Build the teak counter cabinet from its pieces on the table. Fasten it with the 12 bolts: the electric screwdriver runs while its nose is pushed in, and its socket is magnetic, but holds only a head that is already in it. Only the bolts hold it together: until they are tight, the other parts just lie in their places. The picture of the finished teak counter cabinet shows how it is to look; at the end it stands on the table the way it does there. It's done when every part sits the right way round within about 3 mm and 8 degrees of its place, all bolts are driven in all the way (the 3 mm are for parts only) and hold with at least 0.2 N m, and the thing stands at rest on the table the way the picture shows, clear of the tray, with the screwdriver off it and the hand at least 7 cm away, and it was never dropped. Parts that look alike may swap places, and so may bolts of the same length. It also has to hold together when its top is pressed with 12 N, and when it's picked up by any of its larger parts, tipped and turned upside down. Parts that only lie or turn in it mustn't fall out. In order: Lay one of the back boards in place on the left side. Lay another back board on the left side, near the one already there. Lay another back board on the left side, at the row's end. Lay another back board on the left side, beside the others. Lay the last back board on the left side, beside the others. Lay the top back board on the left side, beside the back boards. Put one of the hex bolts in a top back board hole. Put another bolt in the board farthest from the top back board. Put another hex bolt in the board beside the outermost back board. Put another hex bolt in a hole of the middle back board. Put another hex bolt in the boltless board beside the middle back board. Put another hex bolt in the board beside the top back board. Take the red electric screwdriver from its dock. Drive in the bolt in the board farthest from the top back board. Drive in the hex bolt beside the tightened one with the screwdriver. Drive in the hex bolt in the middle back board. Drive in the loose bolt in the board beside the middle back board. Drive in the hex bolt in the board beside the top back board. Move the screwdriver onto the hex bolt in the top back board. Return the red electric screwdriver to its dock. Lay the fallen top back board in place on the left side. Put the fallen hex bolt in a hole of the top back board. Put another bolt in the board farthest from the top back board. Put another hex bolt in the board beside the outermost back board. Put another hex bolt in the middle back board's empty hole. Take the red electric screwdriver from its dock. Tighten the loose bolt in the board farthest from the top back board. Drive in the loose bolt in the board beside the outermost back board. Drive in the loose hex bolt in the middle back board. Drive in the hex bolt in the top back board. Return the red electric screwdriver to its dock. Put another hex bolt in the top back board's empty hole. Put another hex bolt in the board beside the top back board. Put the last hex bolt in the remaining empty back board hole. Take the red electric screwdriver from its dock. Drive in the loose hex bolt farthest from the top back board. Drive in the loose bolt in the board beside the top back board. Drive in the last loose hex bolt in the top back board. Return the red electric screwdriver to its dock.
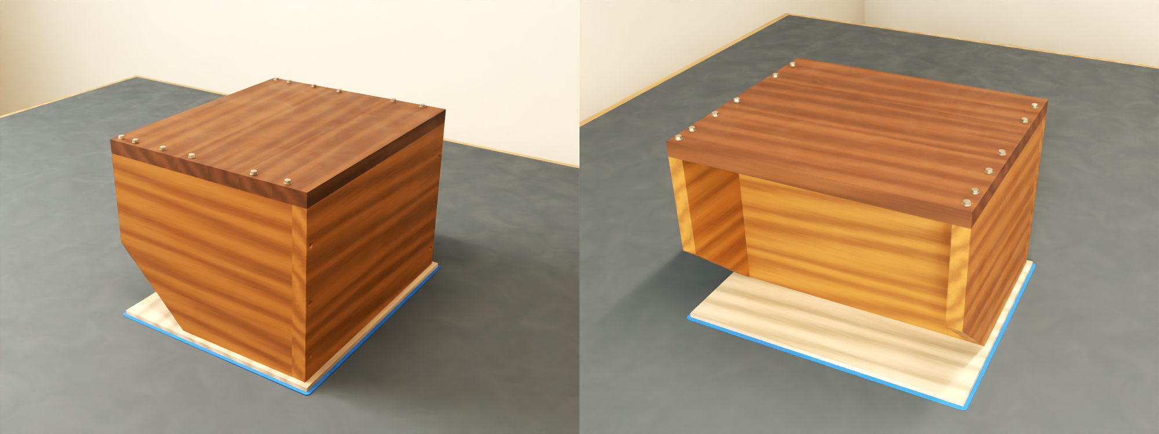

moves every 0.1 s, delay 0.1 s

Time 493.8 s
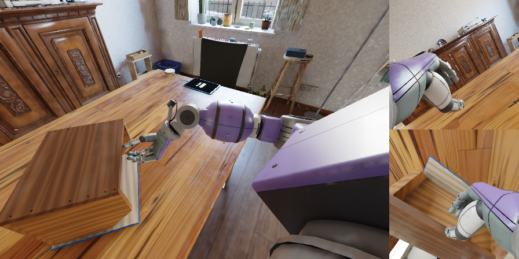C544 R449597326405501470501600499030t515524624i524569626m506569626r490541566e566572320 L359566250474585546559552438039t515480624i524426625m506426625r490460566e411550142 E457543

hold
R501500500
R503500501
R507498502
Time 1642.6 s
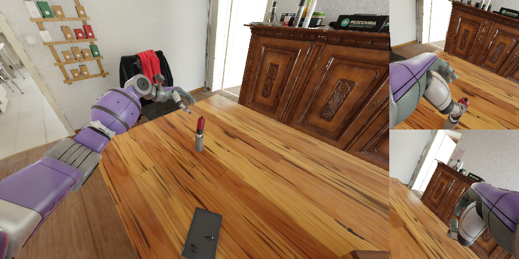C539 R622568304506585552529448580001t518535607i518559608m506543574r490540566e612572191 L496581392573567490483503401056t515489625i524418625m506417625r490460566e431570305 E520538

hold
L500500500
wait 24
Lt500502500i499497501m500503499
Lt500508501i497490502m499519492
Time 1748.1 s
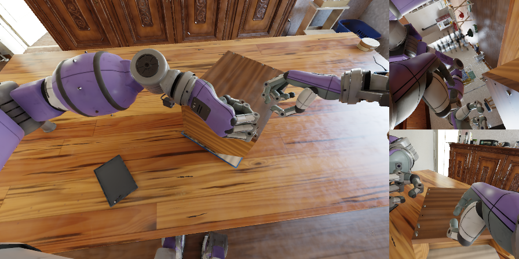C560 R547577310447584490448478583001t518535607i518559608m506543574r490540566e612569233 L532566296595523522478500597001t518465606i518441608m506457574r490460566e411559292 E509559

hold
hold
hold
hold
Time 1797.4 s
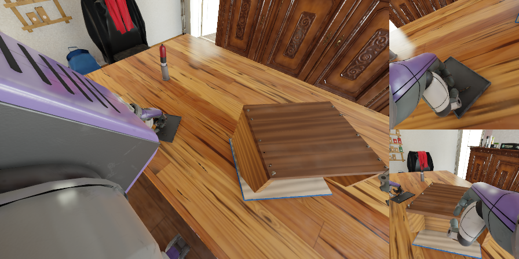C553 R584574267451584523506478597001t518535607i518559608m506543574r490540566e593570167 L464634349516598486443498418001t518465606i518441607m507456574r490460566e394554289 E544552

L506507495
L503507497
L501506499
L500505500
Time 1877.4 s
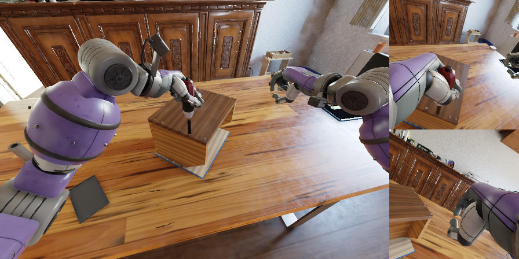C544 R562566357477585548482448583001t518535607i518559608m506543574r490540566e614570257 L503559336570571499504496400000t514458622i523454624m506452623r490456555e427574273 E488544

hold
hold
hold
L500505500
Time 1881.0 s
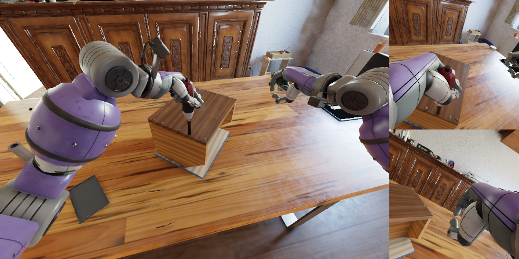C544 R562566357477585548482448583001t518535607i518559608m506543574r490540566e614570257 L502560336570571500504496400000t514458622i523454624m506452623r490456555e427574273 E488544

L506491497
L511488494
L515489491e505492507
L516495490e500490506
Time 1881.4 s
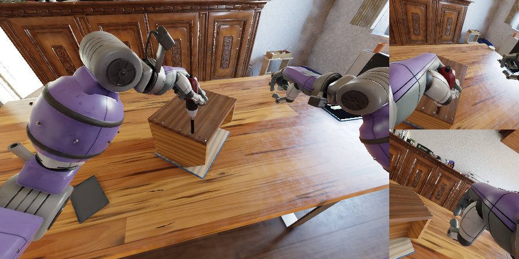C544 R562566357477585548482448583001t518535607i518559608m506543574r490540566e614570257 L506556334570571499504495400000t514458622i523454624m506452623r490456555e429573275 E488544

L513499493499500500500e498491504
L507501496
L503500498
L501500499
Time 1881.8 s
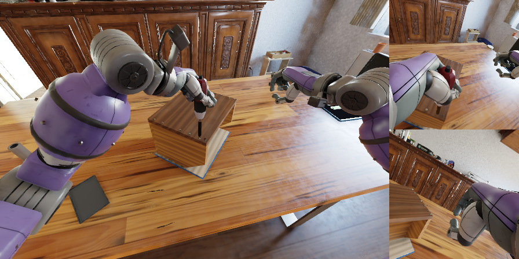C544 R562566357477585548482448583001t518535607i518559608m506543574r490540566e614570257 L511556331570571499504494400000t514458622i523454624m506452623r490456555e429570276 E488544

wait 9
Lt506474488
hold
hold
hold
hold
hold
hold
hold
hold
Lt506474487
hold
hold
hold
L499499501
hold
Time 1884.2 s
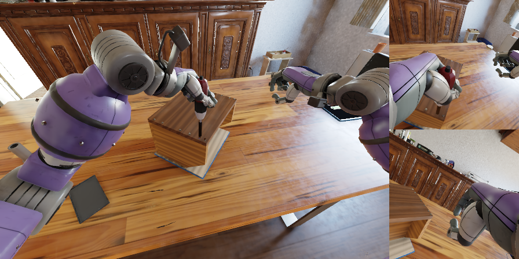C544 R562566357477585548482448584001t518535607i518559608m506543574r490540566e614570257 L511556331570571498504494400000t514458622i523454624m506452623r490456555e429570276 E488544

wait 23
L500500500
L500501500
L500502500
L499503500
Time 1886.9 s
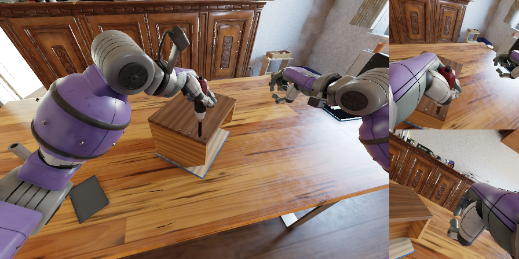C544 R562566357477585548482448584001t518535607i518559608m506543574r490540566e614570257 L511557332570571498504494400000t514458622i523454624m506452623r490456555e429570276 E488544

L499504500
L500504500
L500506500
L500506500
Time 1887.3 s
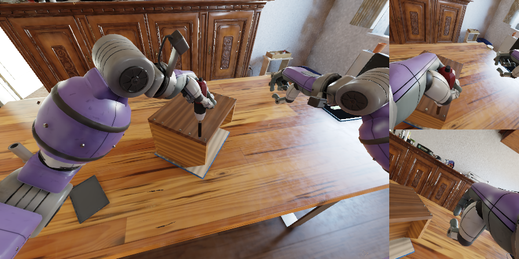C544 R562566357477585548482448583001t518535607i518559608m506543574r490540566e614570257 L511558332570571499504495400000t514458622i523454624m506452623r490456555e428571276 E488544

L500506500
hold
hold
hold
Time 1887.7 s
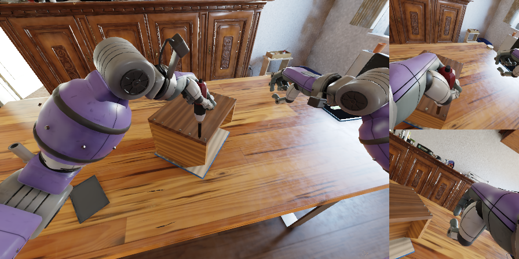C544 R562566357477585548482448583001t518535607i518559608m506543574r490540566e614570257 L510558332570571499504495400000t514458622i523454624m506452623r490456555e428571276 E488544

hold
L500505500
hold
hold
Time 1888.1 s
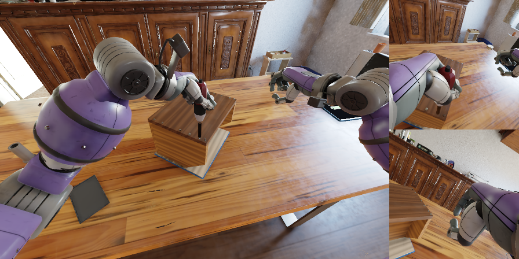C544 R562566357477585548482448584001t518535607i518559608m506543574r490540566e614570257 L510559332570571499504495400000t514458622i523454624m506452623r490456555e428571276 E488544

L500505501
hold
L500505500
hold
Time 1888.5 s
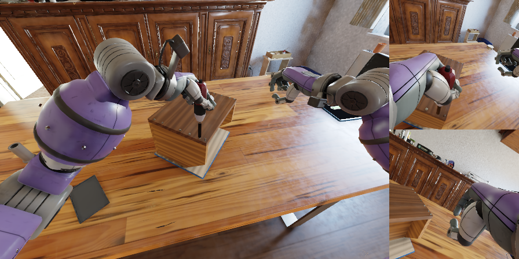C544 R562566357477585548482448583001t518535607i518559608m506543574r490540566e614570257 L510559332570571499504495400000t514458622i523454624m506452623r490456555e428571276 E488544

hold
hold
L500505500
hold
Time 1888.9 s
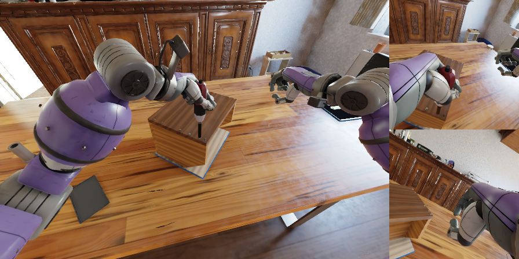C544 R562566357477585548482448583001t518535607i518559608m506543574r490540566e614570257 L510559332570571499504495400000t514458622i523454624m506452623r490456555e428571275 E488544

L501505500
hold
L500505501
hold
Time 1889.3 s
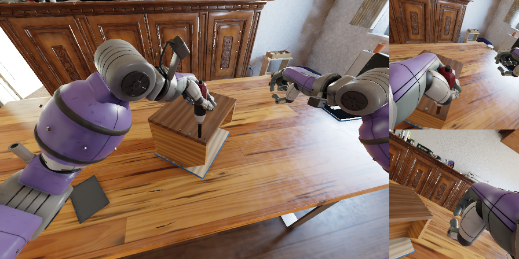C544 R562566357477585548482448583001t518535607i518559608m506543574r490540566e614570257 L511559332570571499504495400000t514458622i523454624m506452623r490456555e428572275 E488544

L500505500
hold
L500505500
hold
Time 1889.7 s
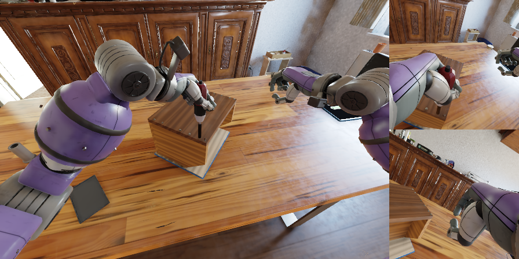C544 R562566357477585548482448583001t518535607i518559608m506543574r490540566e614570257 L511559332570571499504495400000t514458622i523454624m506452623r490456555e428572275 E488544

L500505500
hold
L500506500
hold
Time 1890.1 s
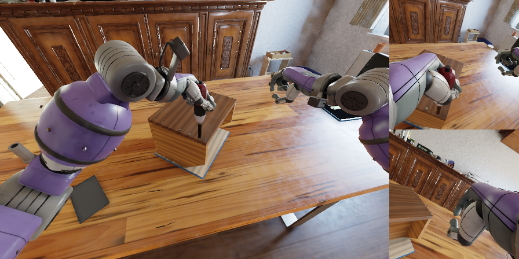C544 R562566357477585548482448583001t518535607i518559608m506543574r490540566e614570257 L510559332570571499504495400000t514458622i523454624m506452623r490456555e428572275 E488544

hold
hold
hold
hold
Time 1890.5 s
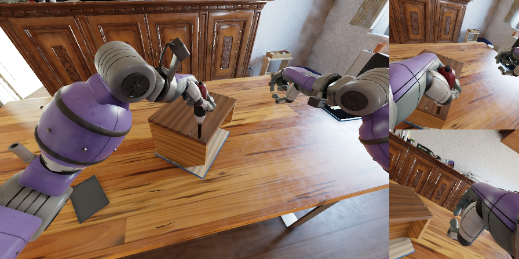C544 R562566357477585548482448583001t518535607i518559608m506543574r490540566e614570257 L510560332570571499504495400000t514458622i523454624m506452623r490456555e428572275 E488544

hold
L500505500
L500505500
hold
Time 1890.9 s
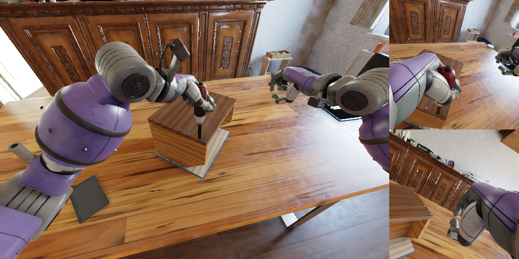C544 R562566357477585548482448583001t518535607i518559608m506543574r490540566e614570257 L510560332570571499504495400000t514458622i523454624m506452623r490456555e428572275 E488544

hold
hold
L500505500
hold
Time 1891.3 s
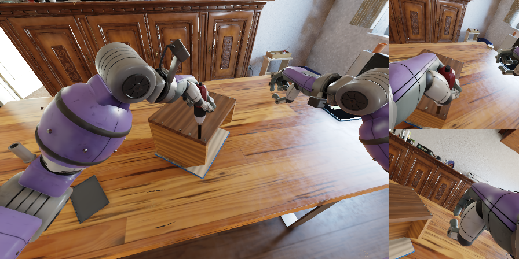C544 R562566357477585548482448583001t518535607i518559608m506543574r490540566e614570257 L510560332570571499504495400000t514458622i523454624m506452623r490456555e428572275 E488544

Lt505474488
hold
L500505500i494518490
hold
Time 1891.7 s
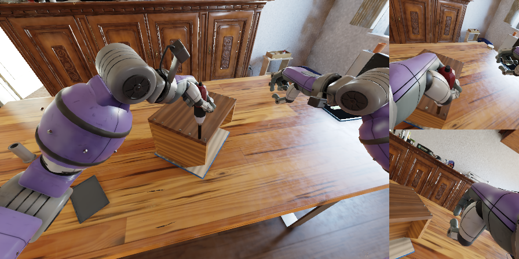C544 R562566357477585548482448583001t518535607i518559608m506543574r490540566e614570257 L510560332570571499504495400000t514458622i523454624m506452623r490456555e428572275 E488544

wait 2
L500505501
hold
L501505500
hold
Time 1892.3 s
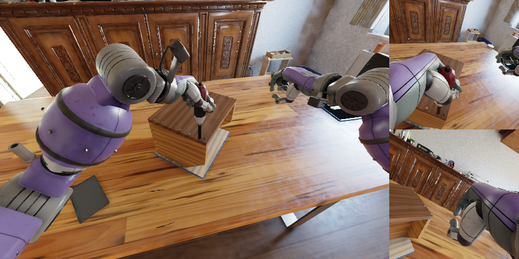C544 R562566357477585548482448583001t518535607i518559608m506543574r490540566e614570257 L511560332570571499504495400000t515458622i523454624m506452623r490456555e428572275 E488544

hold
L500505500
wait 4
L500503500
L500501500
L501497500t505473487
L502493499
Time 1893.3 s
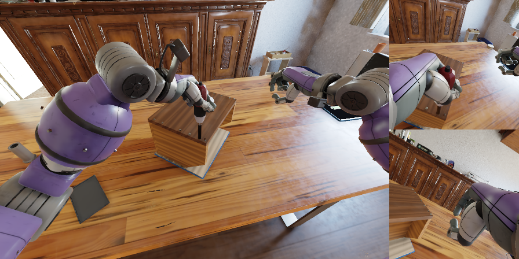C544 R562566357477585548482448584001t518535607i518559608m506543574r490540566e614570257 L511560332570571499504495400000t514458622i523454624m506452623r490456555e428572275 E488544

L505490497
L507487495
L509492494e501492506
L508497495501500501500e497491505
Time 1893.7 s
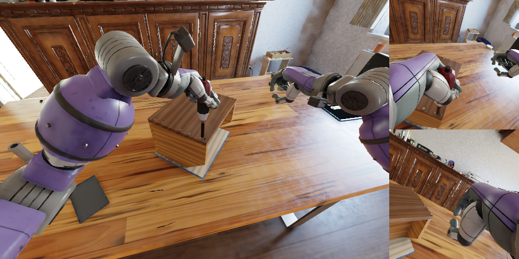C544 R562566357477585548482448583001t518535607i518559608m506543574r490540566e614570257 L513556330570571499504494400000t514458622i523454624m506452623r490456555e430570277 E488544

L505500497e496493502
L502500499500500500500
Le497497500
hold
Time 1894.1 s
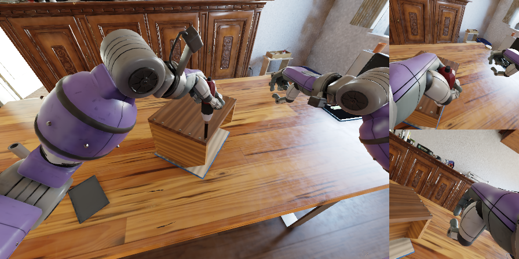C544 R562566357477585548482448583001t518535607i518559608m506543574r490540566e614570257 L515556329570571499504495400000t514458622i523454624m506452623r490456555e429568278 E488544

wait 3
Li494518489
hold
hold
Li494518490
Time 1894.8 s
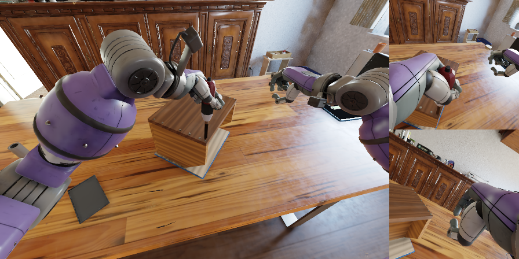C544 R562566357477585548482448584001t518535607i518559608m506543574r490540566e614570257 L515556329570571499504495400000t514458622i523454623m506452623r490456555e428567278 E488544

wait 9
Lm499513492
hold
hold
hold
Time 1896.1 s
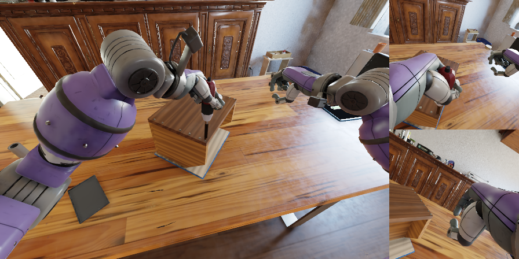C544 R562566357477585548482448584001t518535607i518559608m506543574r490540566e614570257 L515556329570571499504495400000t514458622i523454624m506452624r490456555e428567278 E488544

hold
Lt506473487
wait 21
L500500499
L500501500
L500502500
L500502500
L499502500
L499503500
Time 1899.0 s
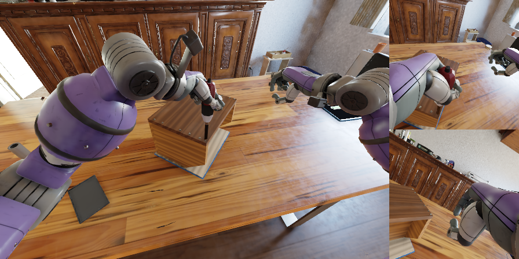C544 R562566357477585548482448584001t518535607i518559608m506543574r490540566e614570257 L515557329570571499504495400000t514458622i523454624m506452624r490456555e428568278 E488544

L500503499
hold
L500503500
L500504500
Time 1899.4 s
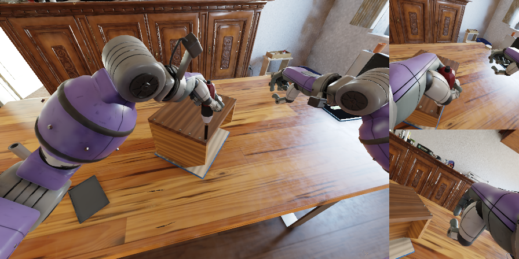C544 R562566357477585548482448583001t518535607i518559608m506543574r490540566e614570257 L515557329570571499504495400000t515458622i523454624m506452624r490456555e428568277 E488544

hold
L500504500
L500504500
hold
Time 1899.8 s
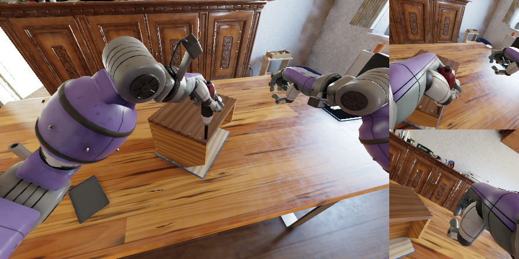C544 R562566357477585548482448584001t518535607i518559608m506543574r490540566e614570257 L515558329570571499504495400000t515458622i523454624m506452624r490456555e428568277 E488544

hold
hold
hold
hold
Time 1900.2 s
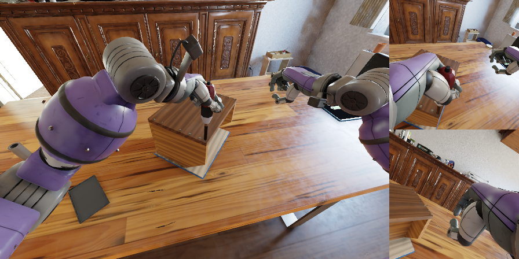C544 R562566357477585548482448584001t518535607i518559608m506543574r490540566e614570257 L515558329570572499504495400000t515458622i523454624m506452624r490456555e428568277 E488544

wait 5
L500503500
hold
hold
L501503500
hold
L500504500
hold
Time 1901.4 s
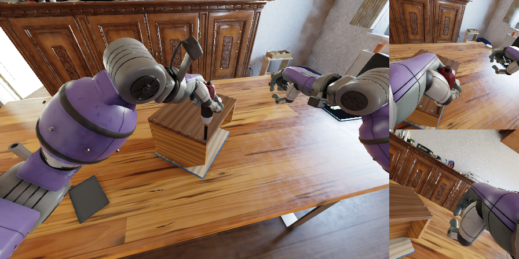C544 R562566357477585548482448583001t518535607i518559608m506543574r490540566e614570257 L515558329570572499504495400000t515458622i523454624m506452624r490456555e428569277 E488544

hold
hold
hold
L501504500
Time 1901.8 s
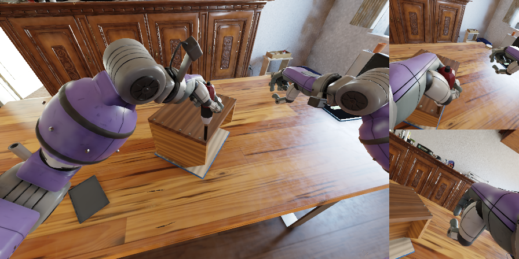C544 R562566357477585548482448583001t518535607i518559608m506543574r490540566e614570257 L515559329570572499504495400000t515458622i523454624m506452624r490456555e428569277 E488544

hold
hold
hold
hold
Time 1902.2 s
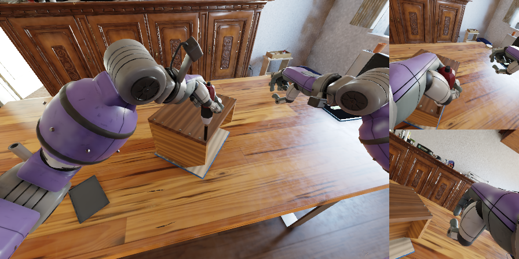C544 R562566357477585548482448583001t518535607i518559608m506543574r490540566e614570257 L515559329570572499504495400000t515458622i523454624m506452624r490456555e428569277 E488544

hold
L500503500
hold
hold
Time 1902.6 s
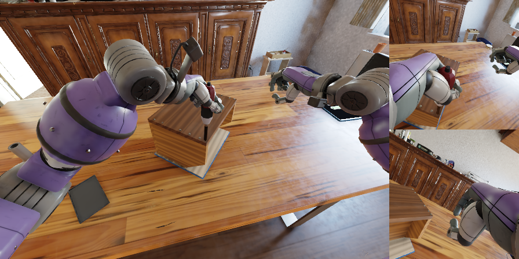C544 R562566357477585548482448583001t518535607i518559608m506543574r490540566e614570257 L515559329570572499504495400000t515458622i523454624m506452624r490456555e428569277 E488544

hold
hold
hold
hold
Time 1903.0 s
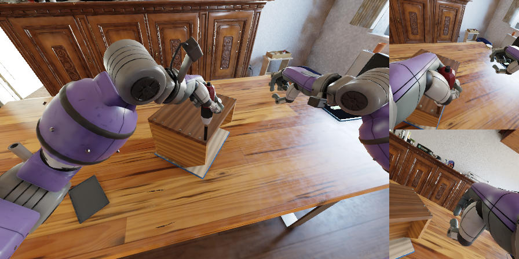C544 R562566357477585548482448583001t518535607i518559608m506543574r490540566e614570257 L515559329570572499504495400000t515458622i523454624m506452624r490456555e428569277 E488544

L500504500
hold
hold
hold
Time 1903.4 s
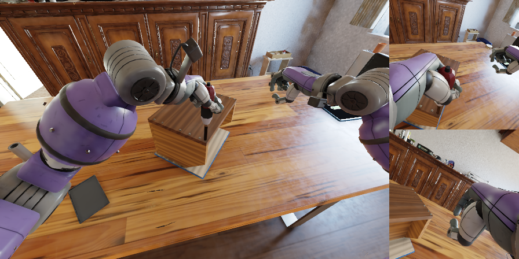C544 R562566357477585548482448583001t518535607i518559608m506543574r490540566e614570257 L515559329570572499504495400000t515458622i523454624m506452624r490456555e428569277 E488544

hold
hold
L500504500
hold
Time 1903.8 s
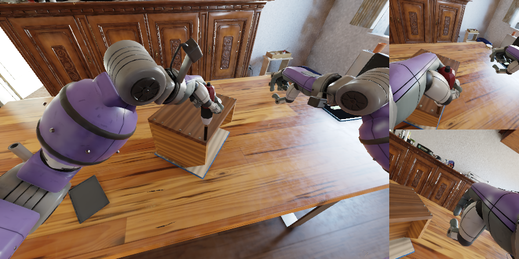C544 R562566357477585548482448583001t518535607i518559608m506543574r490540566e614570257 L515559329570572499504495400000t515458622i523454624m506452624r490456555e428569277 E488544

hold
hold
L500504500
hold
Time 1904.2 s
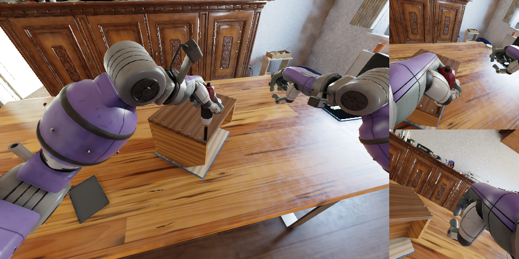C544 R562566357477585548482448583001t518535607i518559608m506543574r490540566e614570257 L515559329570572499504495400000t515458622i523454624m506452624r490456555e428569277 E488544

hold
L500504500
hold
hold
